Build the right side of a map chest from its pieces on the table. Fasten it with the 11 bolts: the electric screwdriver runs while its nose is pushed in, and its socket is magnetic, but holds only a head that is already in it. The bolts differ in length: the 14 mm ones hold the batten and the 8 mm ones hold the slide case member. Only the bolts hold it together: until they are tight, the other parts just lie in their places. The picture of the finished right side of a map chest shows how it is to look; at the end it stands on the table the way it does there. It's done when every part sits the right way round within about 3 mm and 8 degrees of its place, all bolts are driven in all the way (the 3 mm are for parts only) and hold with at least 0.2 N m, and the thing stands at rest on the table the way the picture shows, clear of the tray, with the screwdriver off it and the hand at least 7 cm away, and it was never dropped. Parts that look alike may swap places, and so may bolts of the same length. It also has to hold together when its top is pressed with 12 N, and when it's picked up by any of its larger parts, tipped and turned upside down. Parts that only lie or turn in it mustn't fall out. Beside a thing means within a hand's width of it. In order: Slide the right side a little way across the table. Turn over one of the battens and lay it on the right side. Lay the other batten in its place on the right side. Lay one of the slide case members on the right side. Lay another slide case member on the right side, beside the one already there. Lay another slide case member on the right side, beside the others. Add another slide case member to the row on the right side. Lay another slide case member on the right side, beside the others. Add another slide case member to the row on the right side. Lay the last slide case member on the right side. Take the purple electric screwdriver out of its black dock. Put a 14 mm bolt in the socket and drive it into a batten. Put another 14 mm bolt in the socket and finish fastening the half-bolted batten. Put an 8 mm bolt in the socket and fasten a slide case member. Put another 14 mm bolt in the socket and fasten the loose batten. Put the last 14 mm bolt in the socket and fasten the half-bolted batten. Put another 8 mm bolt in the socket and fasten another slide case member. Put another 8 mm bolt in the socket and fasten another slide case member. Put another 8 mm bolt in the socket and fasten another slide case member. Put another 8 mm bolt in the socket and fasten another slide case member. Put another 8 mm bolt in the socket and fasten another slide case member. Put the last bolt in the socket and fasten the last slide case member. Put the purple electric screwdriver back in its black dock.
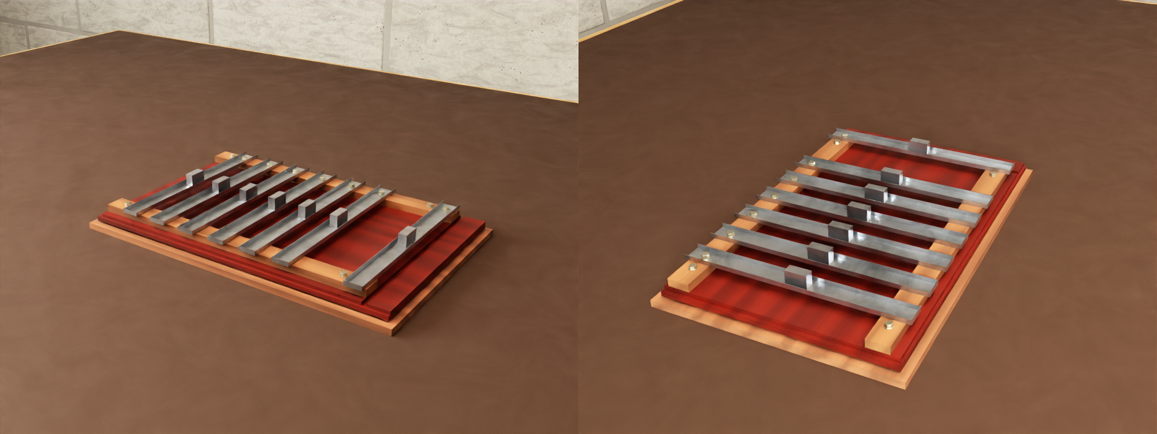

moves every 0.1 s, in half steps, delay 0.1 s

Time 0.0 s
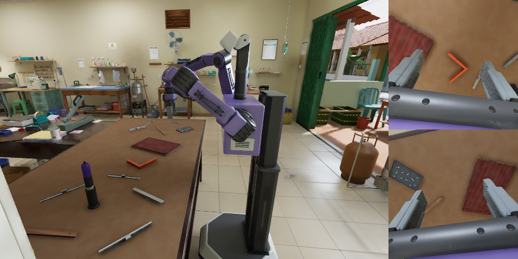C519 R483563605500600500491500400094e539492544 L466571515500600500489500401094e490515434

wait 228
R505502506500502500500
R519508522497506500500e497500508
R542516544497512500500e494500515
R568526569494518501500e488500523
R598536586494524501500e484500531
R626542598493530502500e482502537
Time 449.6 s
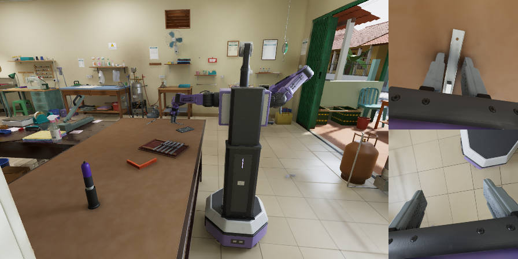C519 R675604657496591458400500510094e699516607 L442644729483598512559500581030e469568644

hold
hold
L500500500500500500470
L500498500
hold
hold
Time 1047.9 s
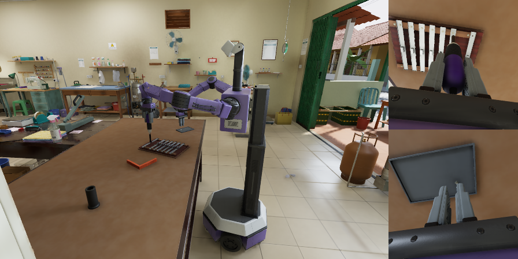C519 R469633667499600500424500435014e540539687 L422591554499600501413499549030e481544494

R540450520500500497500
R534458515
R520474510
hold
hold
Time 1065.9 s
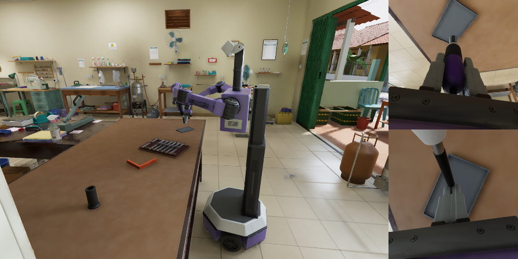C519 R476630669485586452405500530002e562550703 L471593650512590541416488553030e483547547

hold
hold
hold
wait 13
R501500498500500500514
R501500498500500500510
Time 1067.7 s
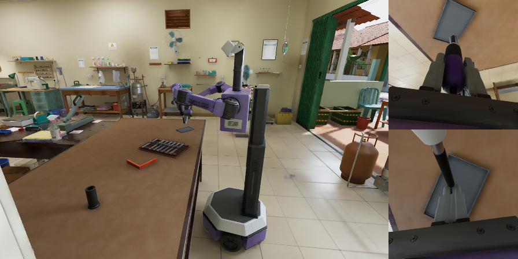C519 R476630669485586451404500530002e562550703 L471594650513590541420485559030e483548547

hold
R500500500 L500496500
hold
L500492497
L498488496
L492480487
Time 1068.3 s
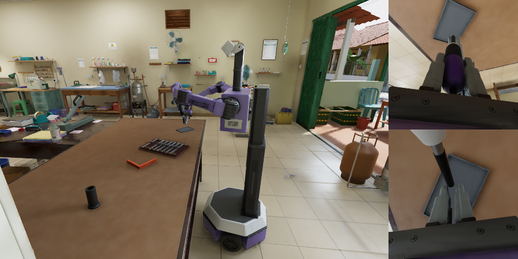C519 R476630669485586451404500530012e562550703 L471594650513590541420485559030e483547547

R500500500 L485474476499500502500e493494482
R493500490499502502500 L472476454496500502500
R481500476496506502500 L457480435493498502500
R461498445492508504500 L440488414490498503500
R442496418486512505500 L428494403488496503500e483492440
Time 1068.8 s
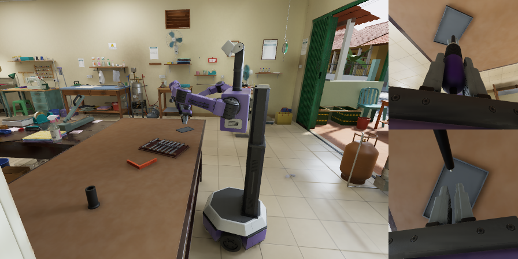C519 R475630668484586451405500531012e561550703 L467590644512591539421485559030e481546542

R426492392485514506500 L421500392486496505500
R418492380484516508488 L417502387484496505500
R417492374484516508500 L417504384484496505500e490498440
R418492373483516510500e429516458 L417504387484496505500
R420492374483516510500 L417506387484496505500
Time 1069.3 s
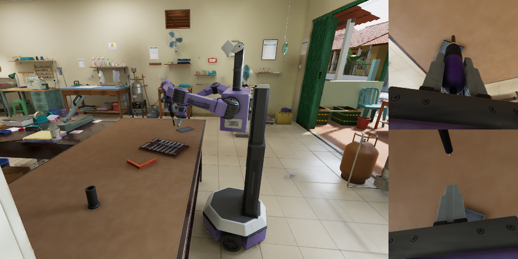C519 R459629644475579444409500541000e545553695 L449589620507596529419489558030e478544527

R416492376482516511500 L419504388484496505500
R415494378482516511500 L422502388485496504500e497502458
R412494381482518511500e429526434 L420500390485496504500
R412494381484518511500 L418502390485496504500
R413494379484518511500 L415506390484496505500
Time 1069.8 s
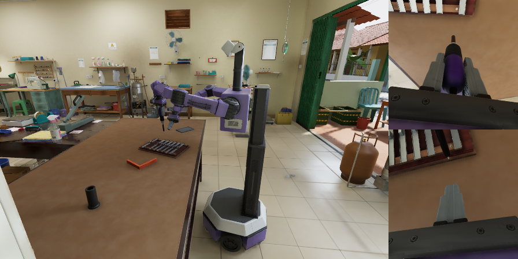C519 R443628621465570438413500550000e533557686 L434590599504598519418493557030e477544519

R415494378485516514500 L416508389484494505500
R417496377485516514500 L419510388484494505500
R419498381485516514500 L425512393485494504500
R421498385486516512500 L432514401485496504500
R434506402487514510500 L446522419488496503500
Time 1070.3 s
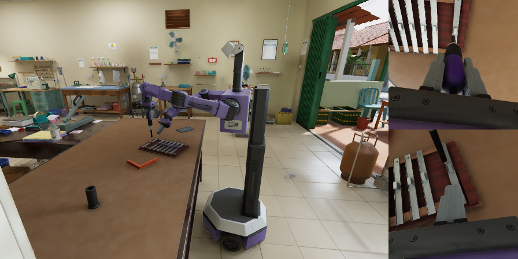C519 R425627595453560436419500559000e520564668 L417592576501600507416497554030e477546515

R446512422491512508500 L462526441490498503500
R466520452494508508500 L479528464
R482522474 L490526483
R493516492 L496518495
R500510497
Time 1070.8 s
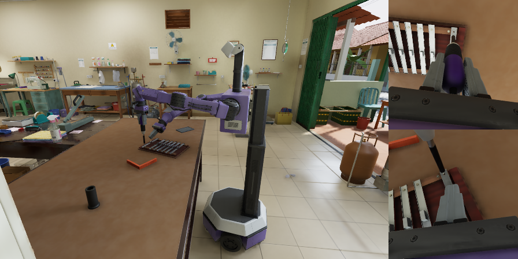C519 R415630580445553435424500565000e515574652 L409598563499600501415499553030e477548515

hold
hold
hold
hold
hold
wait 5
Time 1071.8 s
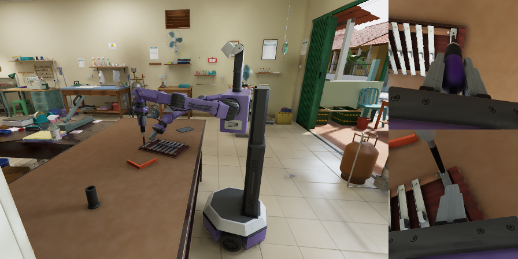C519 R415632579444553436424499565000e515575651 L408599563499600501415499553030e477549515

hold
hold
hold
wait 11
R500502500 L498498496
R500504500 L496498489
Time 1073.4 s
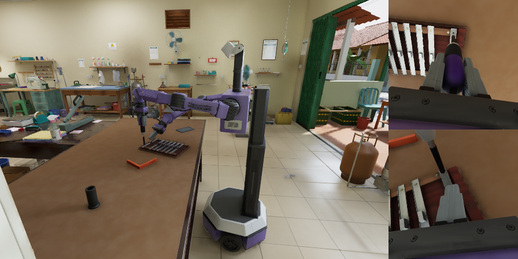C519 R415632579444553436424499565000e515575651 L408600563499600501415499553030e477549515

R500506500 L496500489
R500504500 L496502492
R501502498 L500504497
L500504500
L502504501
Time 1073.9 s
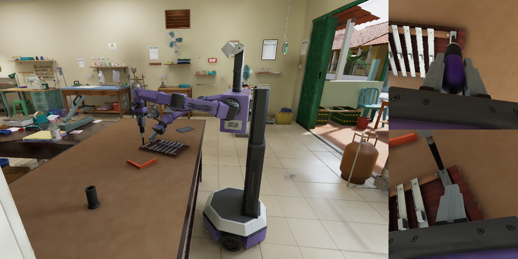C519 R414633579445553436424499565000e515576651 L407600562500600501415499553030e477549514

L500504500
L500506500
L500506500
hold
hold
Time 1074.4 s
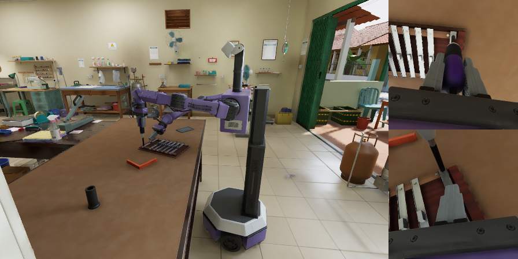C519 R415633579444553436424499565000e515576651 L407601562499600501415499553030e477549514

R499502502 L500506500
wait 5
L500504500
L501498498
L501494498
L501494498
L501492498
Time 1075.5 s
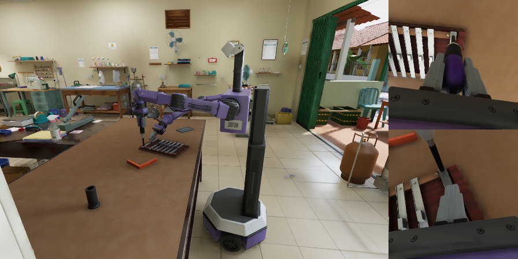C519 R415633579444553436424499565000e515576651 L408601562499600501415499553030e477549514

L503494500
L503498500
L500502500
L499504502
L499504502
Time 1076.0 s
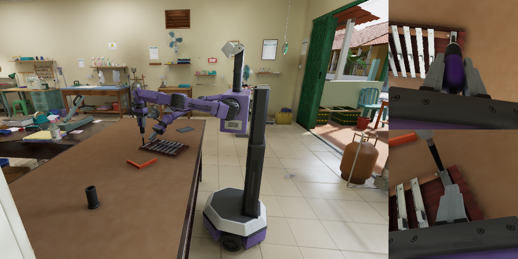C519 R415633579444553436424499565000e515576651 L408601561499600501415499553030e477549514

L500504503
hold
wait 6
L501496498
hold
hold
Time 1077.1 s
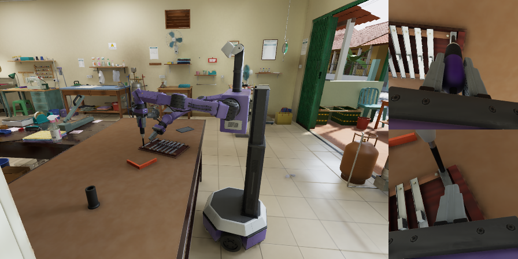C519 R415633579444553436424499565000e515576651 L407602562499600501415499553030e477550514

L500498500
hold
hold
hold
L501498498
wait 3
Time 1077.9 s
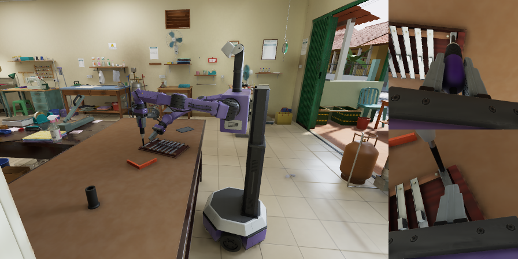C519 R415633579444553436424499565000e515576651 L407602561499600501415499553030e477550514

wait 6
L502500501
L502502501
L502506501
L500508500
R500500500501502498500 L500512500
R498502499 L499514502
R498506499
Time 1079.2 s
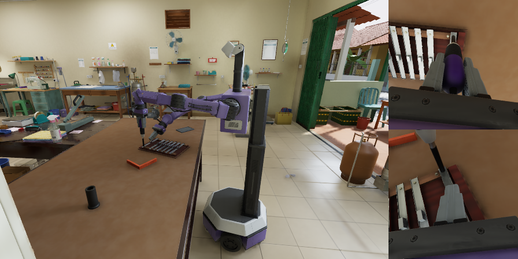C519 R415633579444553436424499565000e515576651 L408603561499600501415499553030e477550514

R498510499500500500500 L500510500
R500512500
R500510500 L498510499
hold
R500506500
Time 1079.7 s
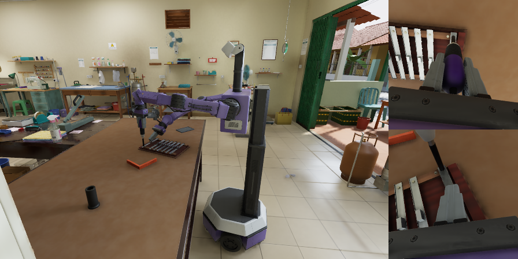C519 R415634579444553436424499566000e515577650 L408603561499600501415499553030e476550514

hold
hold
hold
hold
hold
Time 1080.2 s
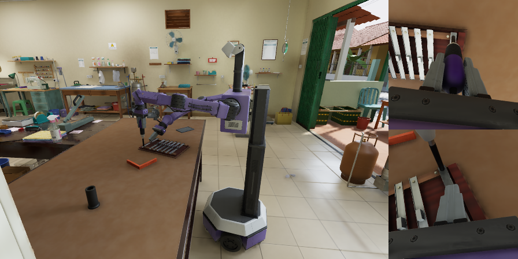C519 R415634579444553436425499566000e515577650 L408603561499600501415499553030e476550514

hold
hold
hold
L500512500
hold
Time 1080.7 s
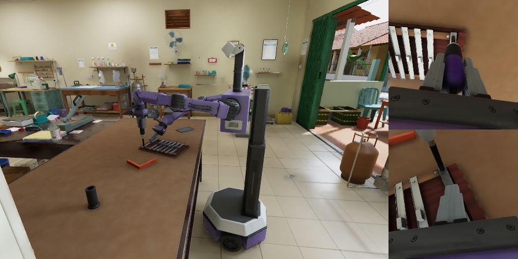C519 R415634579444553436425499566000e515577651 L408603561499600501415499553030e476550514

hold
hold
hold
hold
hold
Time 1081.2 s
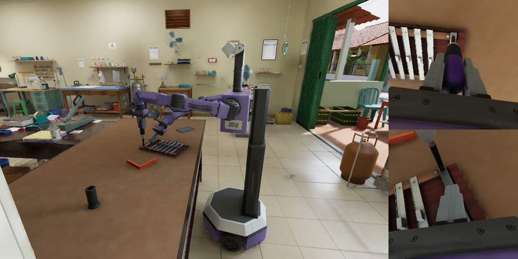C519 R415634579444553436425499566000e515577651 L408603561499600501415498553030e476550513

hold
L497512500
hold
hold
L498510499
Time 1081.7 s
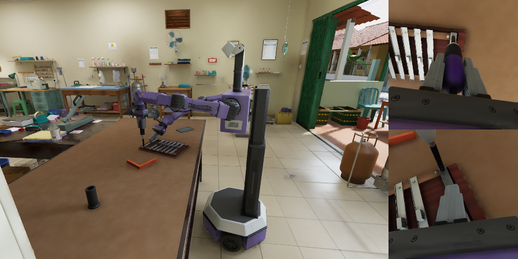C519 R415634579444553436425499566000e515577651 L408604561499600501415499553030e476550514

hold
hold
hold
hold
hold
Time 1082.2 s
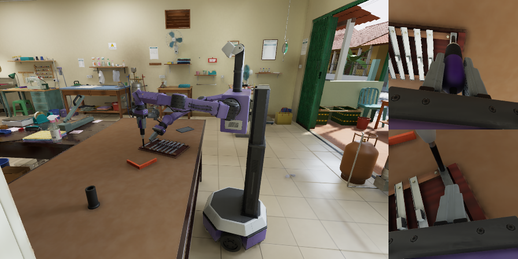C519 R415634579444553436425499566000e515577651 L408604561499600501415498553030e476550514

hold
hold
hold
hold
hold
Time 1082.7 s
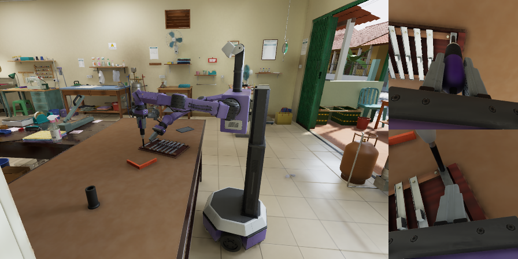C519 R415634579444553436425499566000e515577651 L408604561499600501415498553030e476550514

hold
hold
hold
hold
hold
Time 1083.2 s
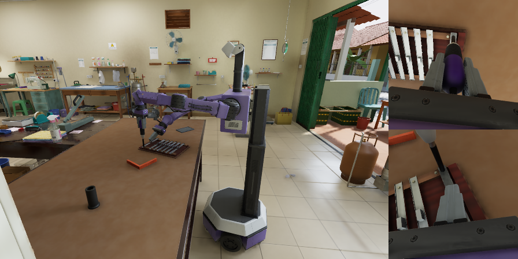C519 R415634579444553436425499566000e515577651 L408604561499600501415498553030e476550514

hold
hold
hold
hold
hold
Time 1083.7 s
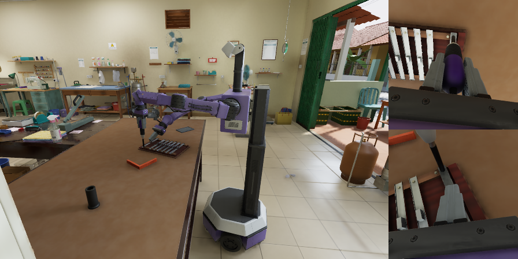C519 R415634579444553436425499566000e515577651 L408604561499600501415498553030e476550514

hold
hold
hold
hold
hold
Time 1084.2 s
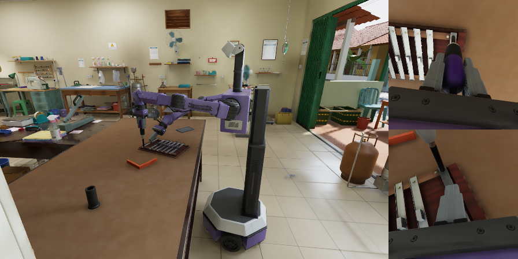C519 R415634579444553436425499566000e515577651 L408604561499600501415498553030e476550514

hold
hold
hold
hold
hold
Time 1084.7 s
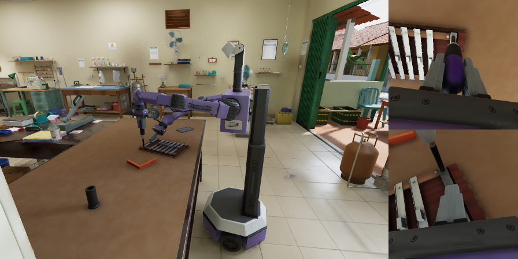C519 R415634579444553436425499566000e515577651 L408604561499600501415498553030e476550514

hold
hold
hold
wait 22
L500508500498498499500
L500504500498496499500
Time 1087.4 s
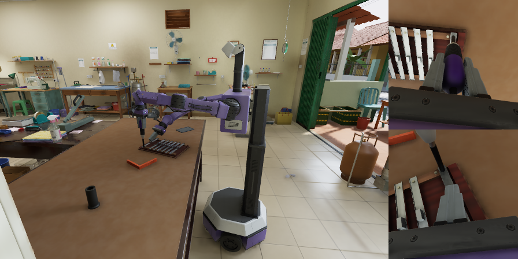C519 R415634579444553436425499566000e515577651 L408604561499600501415498553030e476550514

R497508500 L500494500498494499500
R497506500 L500480497500494500500
R498500499 L500464497500494500500
R503490500 L501446498
R506470502501498498500 L502438501
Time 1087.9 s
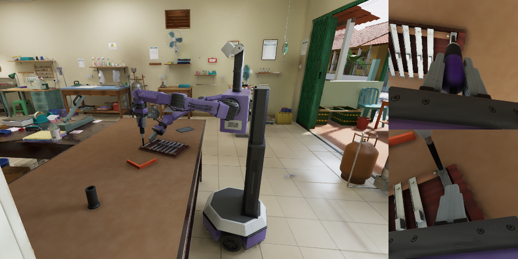C519 R415634579444553436424499565000e515576651 L407599561499600501413499549030e477548514

R513450510501498498500 L502446501
R529436522504494498500 L502460501
R549436537506490495500 L500478500
R572440557510484493500
R590448570513480490500
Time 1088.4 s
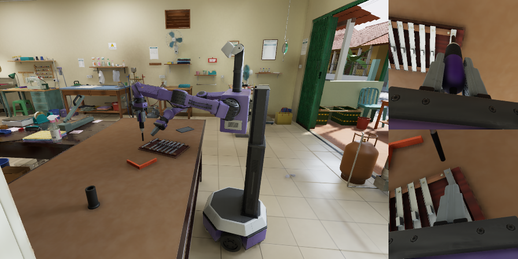C519 R420623583447555436422499563000e516567658 L408592561499600501413499549030e478545515

R602452577514478488500e550422590 L502496501
R604454578516476489500
R606456578517476488500
R605458580517474488500
R606462582517476488500
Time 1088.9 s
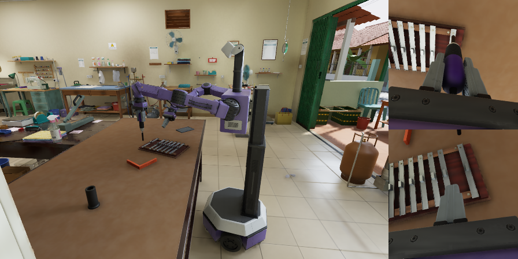C519 R440613599461566435414499550000e526551676 L408591561499600501413499549030e478545516

R604466584517476490500e574454561
R604470584517476490500
R604472584519474492500
R604474584517474490500
R604476584519476492500
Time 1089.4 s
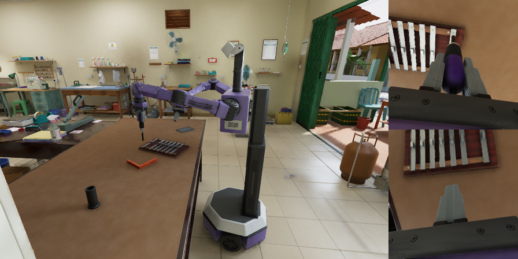C519 R461606617476576439406499535000e542542690 L408591561499600501413499549030e478545516

R603480586518476493500
R603482586519476494500e586482535
R603488583519476494500 Le498508499
R603492583519476494500
R604494584519476494500
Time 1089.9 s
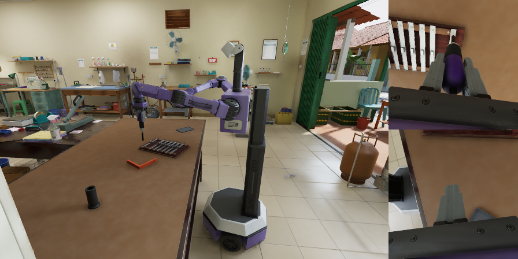C519 R483602635488584447402498519000e561538699 L408591561499600501413499549030e478545516

R602494584519476494500
R594494578518478496500
R579496565515482496500
R556498545511486496500
R535500527
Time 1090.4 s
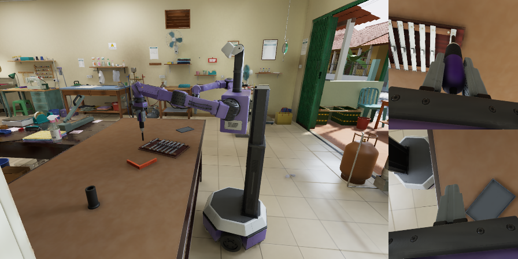C519 R502601651496590456400498504000e581542704 L408591561499600501413499549030e477546516

R518500513
R508500506503498500500
hold
hold
hold
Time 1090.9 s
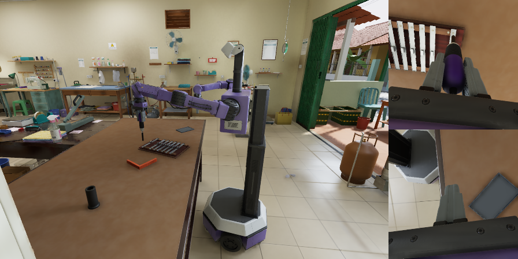C519 R505601654499591458400499501000e585544705 L408591561499600501413499549030e477546515

R500500500
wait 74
L504488498
L507474498
L512448497
L518426496
L522406494
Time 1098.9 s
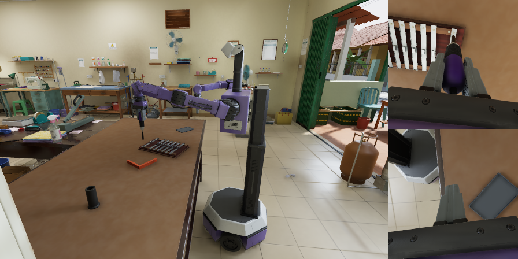C519 R505601654499591458400499501000e585544705 L408588561499600501413499549030e478544515

L524394491
L524386491
L526384492
L526382495
L528384496
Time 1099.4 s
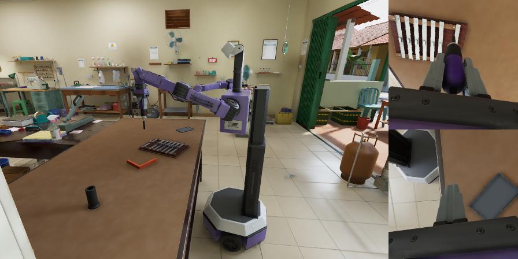C519 R505601654499591458400499501000e585544705 L413567560499600501413498549030e482534516

L528386493
L526392489
L520410490
L515432494e516482552
L510458497
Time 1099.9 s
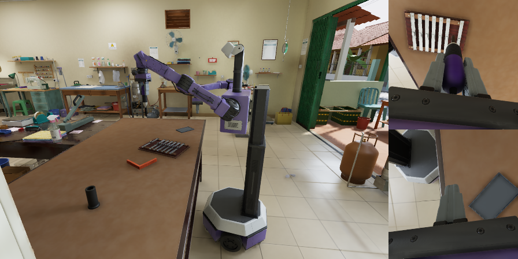C519 R505601654499591458400499501000e585544705 L418544558499600501413498549030e487525524

L506478499
hold
hold
hold
hold
hold
